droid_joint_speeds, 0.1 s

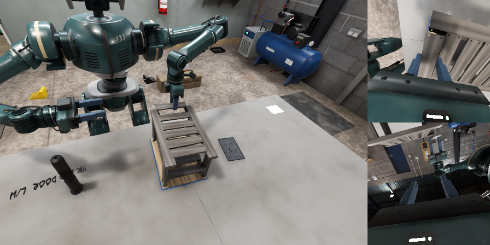R joints 50 62 -59 117 -22 41 -85, 387 -70 334, -1 100 0, -100 -1 -1, 58. L joints 128 59 -127 133 -78 76 149, 330 229 235, 0 1 -100, 99 -12 0, 37. Torso joints 401. Base. Camera 913 -41 735, -63 36 -69, 41 91 10

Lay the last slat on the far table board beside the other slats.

[0.00, 0.00, 0.00, 0.00, 0.00, 0.00, 0.00, 0.47, 0.00, 0.04, -0.02, 0.07, -0.12, -0.05, 0.07, 0.67, 0.000, 0.000, 0.000, 0.00]
